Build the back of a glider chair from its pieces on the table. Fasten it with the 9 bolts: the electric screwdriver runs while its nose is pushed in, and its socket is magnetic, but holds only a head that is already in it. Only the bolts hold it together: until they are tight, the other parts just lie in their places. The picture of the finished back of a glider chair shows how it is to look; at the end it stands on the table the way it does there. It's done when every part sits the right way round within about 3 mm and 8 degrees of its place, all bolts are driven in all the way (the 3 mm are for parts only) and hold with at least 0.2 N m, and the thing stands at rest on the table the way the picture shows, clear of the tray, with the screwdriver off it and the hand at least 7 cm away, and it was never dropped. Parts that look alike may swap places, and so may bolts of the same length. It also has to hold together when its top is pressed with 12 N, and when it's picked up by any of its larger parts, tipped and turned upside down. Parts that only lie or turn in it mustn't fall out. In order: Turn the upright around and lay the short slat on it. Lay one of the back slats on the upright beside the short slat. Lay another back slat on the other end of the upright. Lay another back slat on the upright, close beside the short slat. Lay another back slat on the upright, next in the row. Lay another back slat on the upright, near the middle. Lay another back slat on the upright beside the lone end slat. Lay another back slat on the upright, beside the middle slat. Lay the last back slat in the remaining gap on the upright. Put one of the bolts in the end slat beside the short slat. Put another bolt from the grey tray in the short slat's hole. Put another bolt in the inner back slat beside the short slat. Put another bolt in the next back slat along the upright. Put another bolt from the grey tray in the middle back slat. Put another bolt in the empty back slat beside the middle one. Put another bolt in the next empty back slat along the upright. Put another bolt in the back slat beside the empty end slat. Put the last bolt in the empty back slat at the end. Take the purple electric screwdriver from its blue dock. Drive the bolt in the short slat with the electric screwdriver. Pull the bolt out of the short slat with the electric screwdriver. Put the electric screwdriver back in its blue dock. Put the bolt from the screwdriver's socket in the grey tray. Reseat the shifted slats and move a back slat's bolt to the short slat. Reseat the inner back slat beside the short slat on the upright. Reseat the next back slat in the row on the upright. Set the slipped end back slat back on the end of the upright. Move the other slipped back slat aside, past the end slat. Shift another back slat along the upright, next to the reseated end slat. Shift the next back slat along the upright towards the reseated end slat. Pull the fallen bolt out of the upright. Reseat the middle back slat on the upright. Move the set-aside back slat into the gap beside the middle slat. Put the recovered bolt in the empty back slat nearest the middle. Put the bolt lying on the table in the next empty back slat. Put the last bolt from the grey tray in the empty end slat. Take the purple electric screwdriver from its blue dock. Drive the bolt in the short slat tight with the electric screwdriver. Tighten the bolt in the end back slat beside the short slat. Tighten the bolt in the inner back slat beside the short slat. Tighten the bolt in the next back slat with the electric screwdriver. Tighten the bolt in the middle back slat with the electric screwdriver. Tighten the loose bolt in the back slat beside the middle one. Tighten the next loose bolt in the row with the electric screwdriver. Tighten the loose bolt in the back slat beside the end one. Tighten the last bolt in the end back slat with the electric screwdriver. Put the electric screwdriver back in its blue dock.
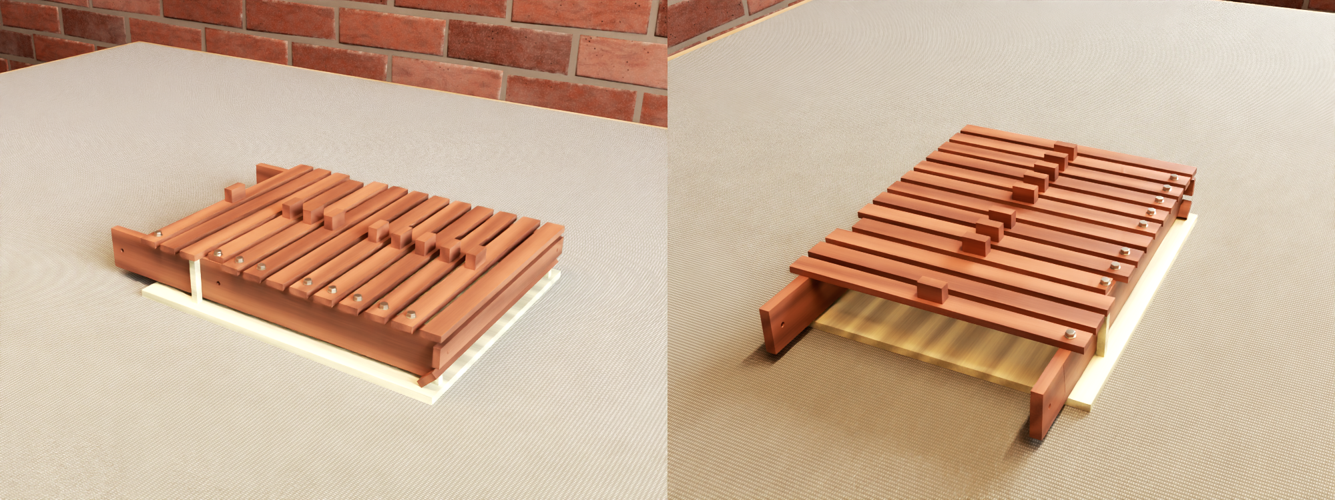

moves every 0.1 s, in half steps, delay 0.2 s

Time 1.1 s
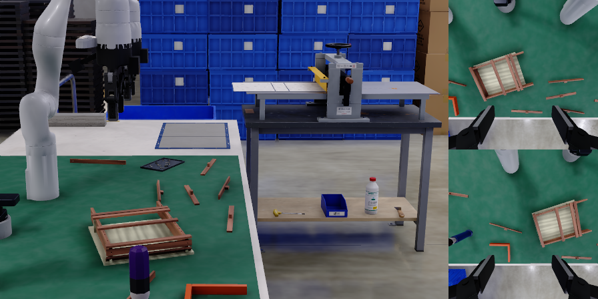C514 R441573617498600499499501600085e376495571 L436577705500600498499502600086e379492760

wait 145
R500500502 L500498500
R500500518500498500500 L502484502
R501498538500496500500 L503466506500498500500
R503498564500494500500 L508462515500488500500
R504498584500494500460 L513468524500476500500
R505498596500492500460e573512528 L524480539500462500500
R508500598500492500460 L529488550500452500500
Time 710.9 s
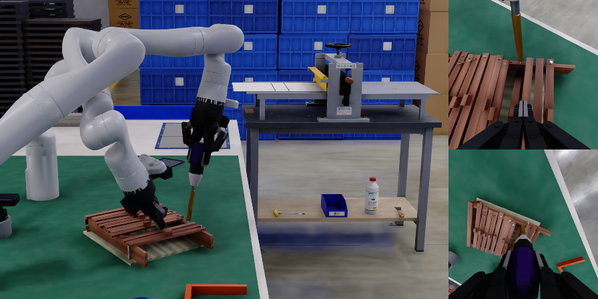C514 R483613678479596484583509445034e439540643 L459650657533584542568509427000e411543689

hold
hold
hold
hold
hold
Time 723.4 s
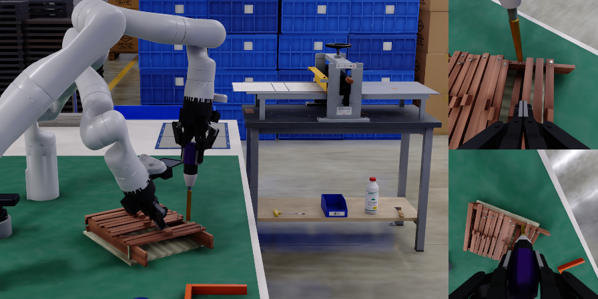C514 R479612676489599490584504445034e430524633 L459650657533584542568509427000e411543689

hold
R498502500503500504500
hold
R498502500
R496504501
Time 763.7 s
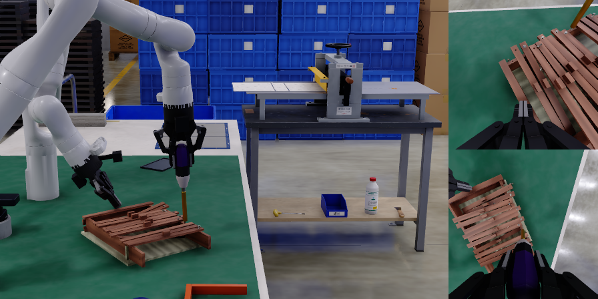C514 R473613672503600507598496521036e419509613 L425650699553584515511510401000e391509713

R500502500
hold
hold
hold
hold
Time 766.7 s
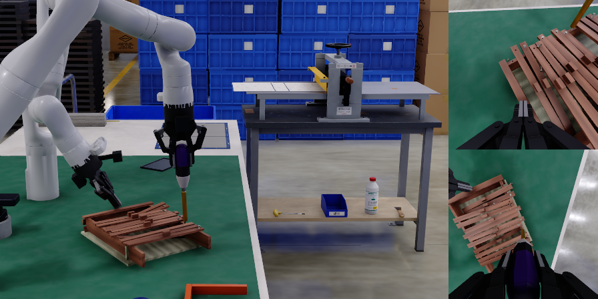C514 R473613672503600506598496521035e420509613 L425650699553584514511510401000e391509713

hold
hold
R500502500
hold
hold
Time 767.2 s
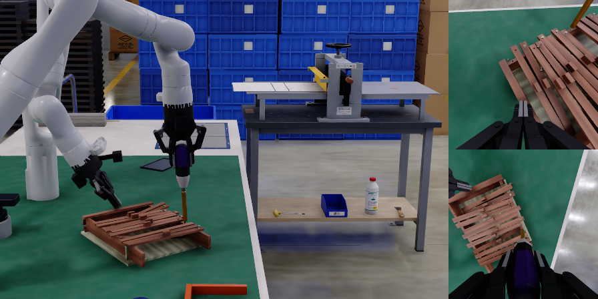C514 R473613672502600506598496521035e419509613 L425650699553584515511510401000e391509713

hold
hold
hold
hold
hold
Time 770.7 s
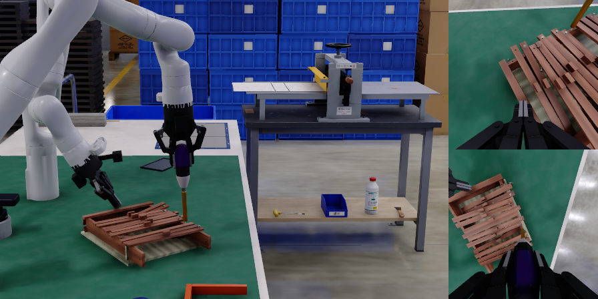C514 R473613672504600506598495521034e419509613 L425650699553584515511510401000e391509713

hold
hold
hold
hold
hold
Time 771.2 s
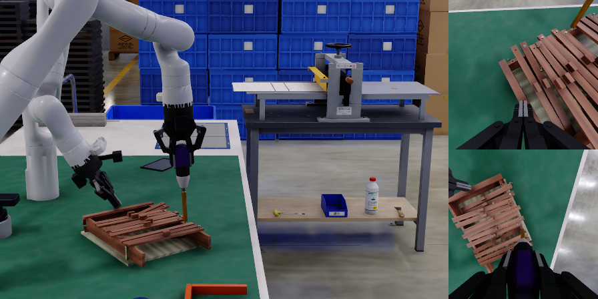C514 R473613672504600506598495521034e419509613 L425650699553584514511510401000e391509713

hold
hold
hold
hold
hold
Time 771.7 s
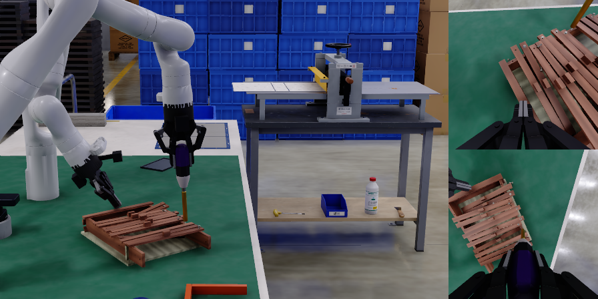C514 R473613672503600506598495521034e419509613 L425650699553584515511510401000e391509713

hold
R500504500
R500502500
hold
hold
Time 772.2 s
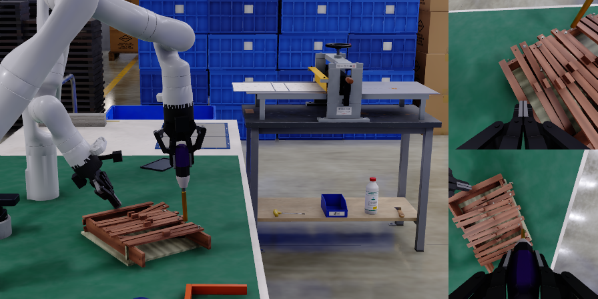C514 R473613672503600506598496521033e419509613 L425650699553584515511510401000e391509713

hold
hold
hold
hold
R500500502500504502500
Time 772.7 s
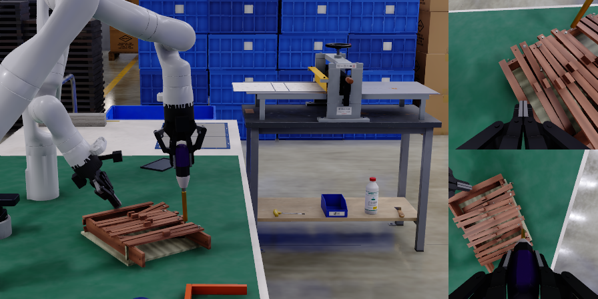C514 R473613672503600506598496521033e420509613 L425650699553584514511510401000e391509713

R500500500500510500500
R500500500500518500500
R500500500502524500500
R498500500500530500500
R498500502500532500500
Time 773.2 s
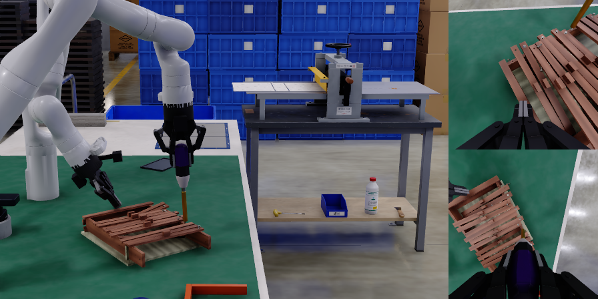C514 R473613672504600506599496511034e419509614 L425650699553584515511510401000e391509713

R498500502500536502500
R500500502500536502500
R497500505500536500500
R497500505500536500500
R499500504500536500500
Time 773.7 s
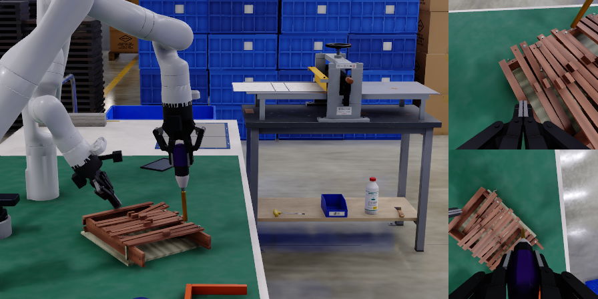C514 R472613673505600504598496480034e417508617 L425650699553584515511510401000e391509713

R499500504500536500500
R498500502500536500500
R500500502500536502500
R500502502500536502500
R500502502500536500500
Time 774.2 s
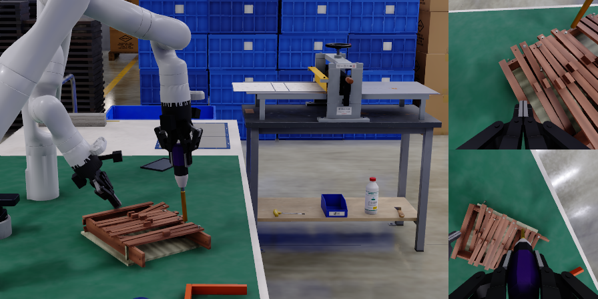C514 R472613673507600502585495448034e414507621 L425650699553584515511510401000e391509713

R498502502500536500500
R498502502500534500500
R500500500500534500500
R500500502500536500500
R500500502500532500500
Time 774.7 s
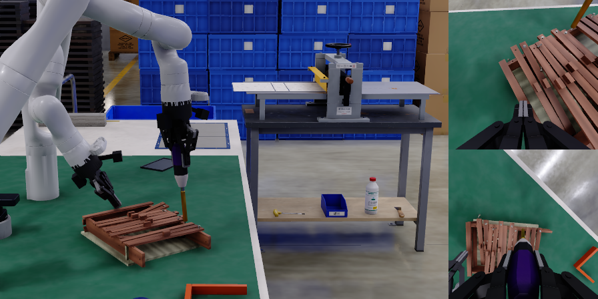C514 R472613674507600500563496423034e413508625 L425650699553584515511510401000e391509713

R500500502500526500500
R500500502500520502500
R500500500500512502500
hold
R500500500500502502500
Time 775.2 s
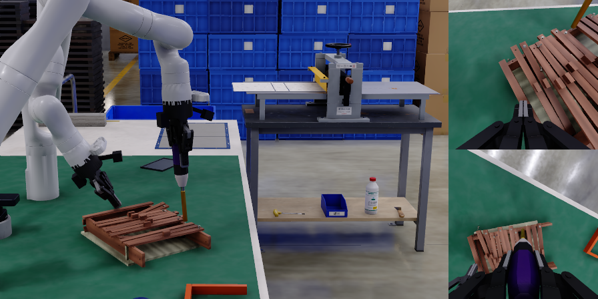C514 R472613675507600498542495410034e412508628 L425650699553584515511510401000e391509713

R498502500
hold
hold
hold
hold
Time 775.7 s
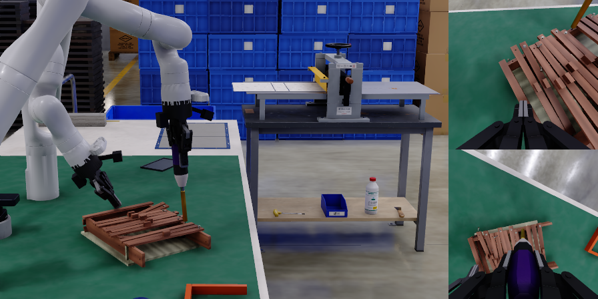C514 R471613675508600498541495409033e412508628 L425650699553584514511510401000e391509713

hold
hold
hold
hold
R500500500
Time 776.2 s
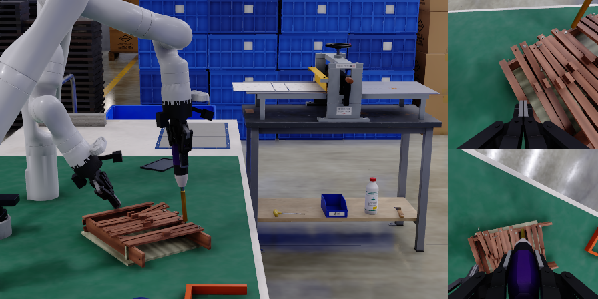C514 R471613675507600498541495409033e412508628 L425650699553584514511510401000e391509713

hold
hold
hold
hold
hold
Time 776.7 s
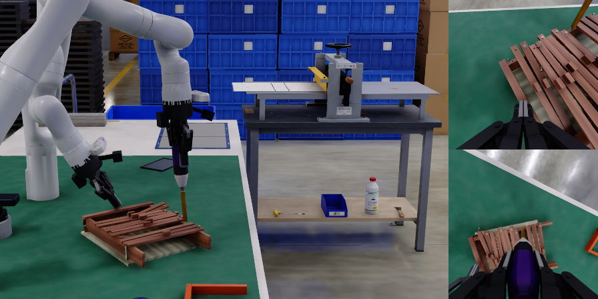C514 R471613675507600498541495409033e412508628 L425650698553584514511510401000e391509713

hold
hold
hold
hold
R500504500
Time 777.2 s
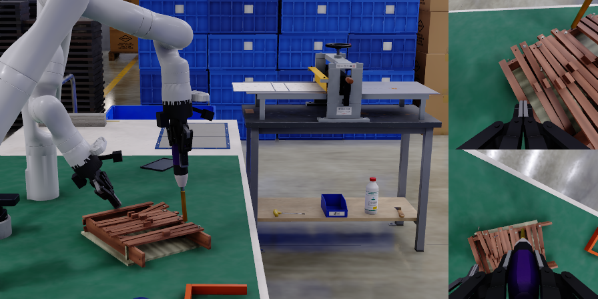C514 R471613675507600498541495409034e412508628 L425650698553584514511510401000e391509713

R500502500
hold
R500504500
R500502500
hold
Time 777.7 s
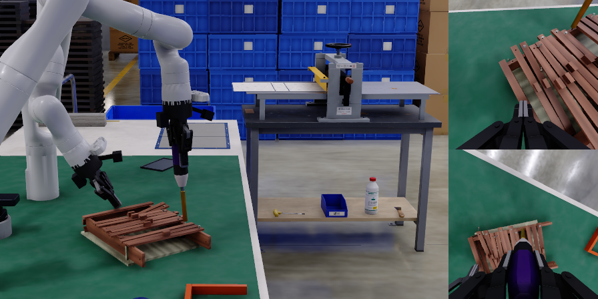C514 R472613674507600498541495409034e412508628 L425650698553584514511510401000e391509713

hold
hold
R500504500
R500502500
hold
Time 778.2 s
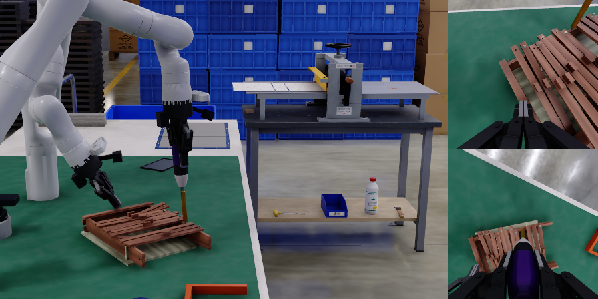C514 R472613675507600498541496409034e412508628 L425650698553584514511510401000e391509713

hold
hold
hold
hold
hold
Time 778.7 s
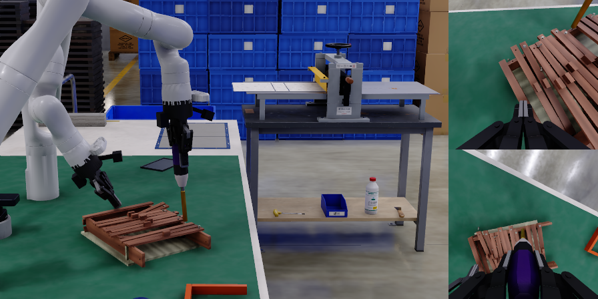C514 R472613675507600498541496409034e412508628 L425650698553584514511510401000e391509713

hold
hold
hold
hold
hold
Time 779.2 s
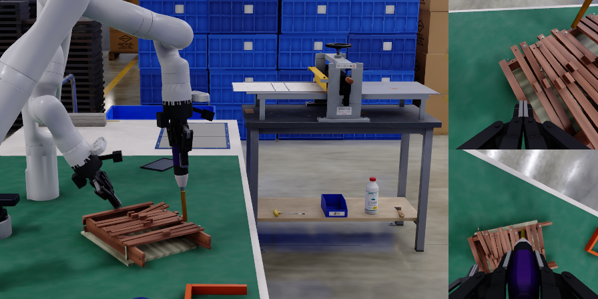C514 R472613674507600498541495409034e412508628 L425650698553584514511510401000e391509713

hold
hold
hold
hold
hold
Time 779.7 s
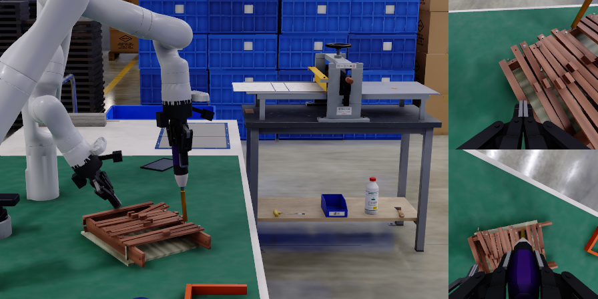C514 R472613675507600498541495409033e412508628 L425650698553584514511510401000e391509713

hold
hold
hold
hold
hold
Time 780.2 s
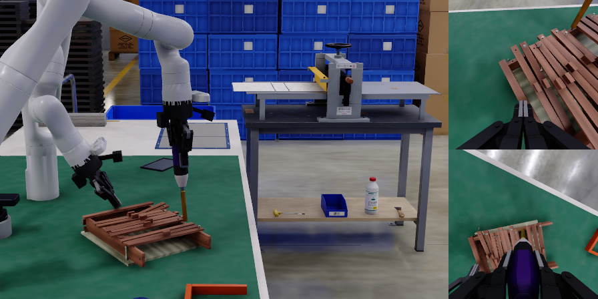C514 R472613675506600498541496409033e413508628 L425650698553584514511510401000e391509713

hold
hold
hold
hold
hold
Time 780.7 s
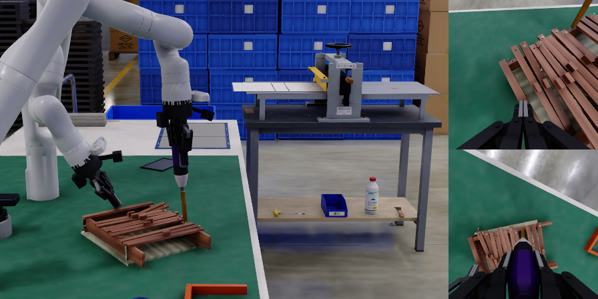C514 R471613675507600498541495409034e412508628 L425650698553584514511510401000e391509713

hold
hold
hold
hold
R503502495503500504500
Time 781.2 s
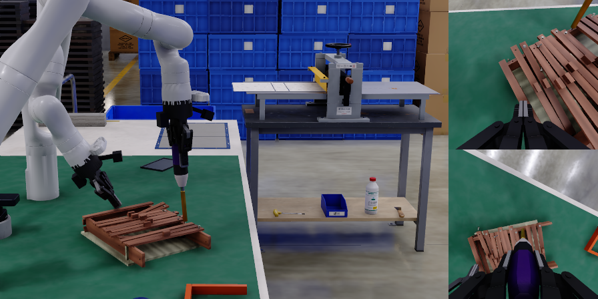C514 R472613675507600498541495409034e412508628 L425650698553584514511510401000e391509713

R505500493505500503500
R509498491507500507500
R511498490507500507500
R512498488509500509500
R514498484512500511500
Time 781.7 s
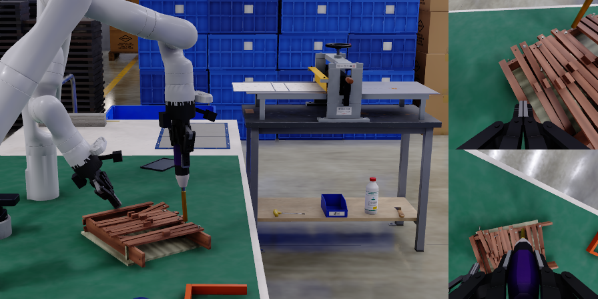C514 R473613673503600501541499409033e414508626 L425650698553584514511510401000e391509713

R517498479514500512500
R523500475516500514500
R523500475514500514500
R521502477514500512500
R517502479512500511500
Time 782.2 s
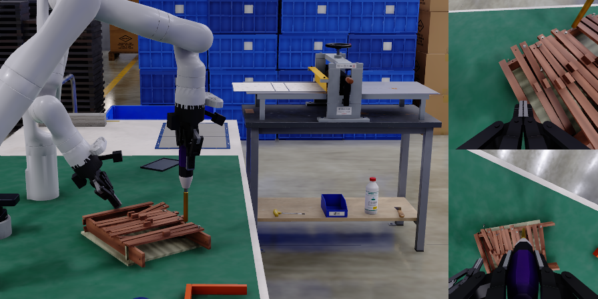C514 R476613670494599510542512410034e420511621 L425650698553584514511510401000e391509713

R516500484509500509500
R516502482511500509500
R519502479514500510500
R517502479514500510500
R514502484511500507500
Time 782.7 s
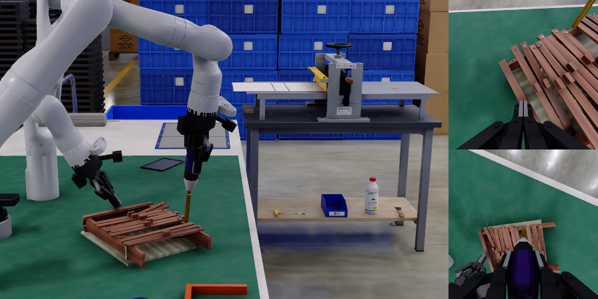C514 R480614665485597520541524412033e427515614 L425650698553584514511510401000e391509713

R511500488507500505500
R511500490507500505500
R509500491
hold
hold
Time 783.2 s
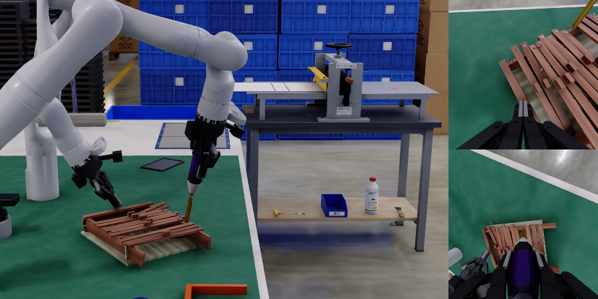C514 R483615662478594527539534414034e433520609 L425650698553584514511510401000e391509713

hold
hold
hold
hold
hold
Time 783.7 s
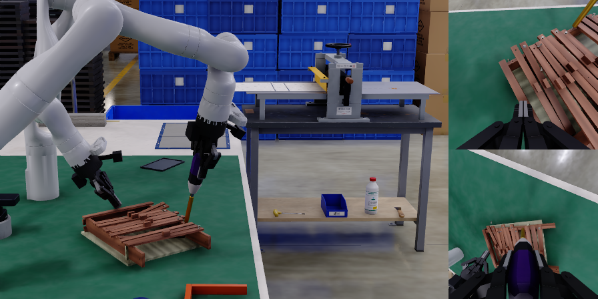C514 R483615662478594527539534414033e434520608 L425650698553584514511510401000e391509713

hold
hold
R500496502502500500500
hold
hold
